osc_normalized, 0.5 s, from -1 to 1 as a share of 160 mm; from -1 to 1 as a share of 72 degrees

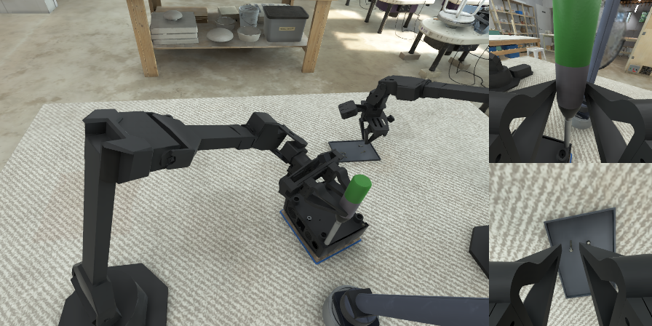R 494 -258 37, -1 -7 -100, -99 15 0, 22. L 132 17 215, -86 -49 -14, -50 87 0, 32. Camera -121 261 625, 67 -13 -73, -14 -99 5

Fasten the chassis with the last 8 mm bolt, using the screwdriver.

[0.000, 0.000, 0.000, 0.000, 0.000, 0.000, 0.34, 0.006, -0.011, -0.001, -0.002, -0.004, -0.005, 0.18]
